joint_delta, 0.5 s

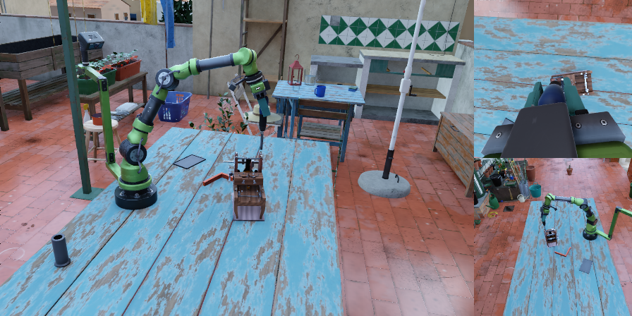R joints 1 25 -47 58 -7 98 -40, 448 -250 386, 33 -19 -92, -50 -86 -1, 39. Camera -461 -1364 811, 53 75 -40, 83 -56 4

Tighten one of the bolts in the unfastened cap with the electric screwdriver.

R486492498530504470518461
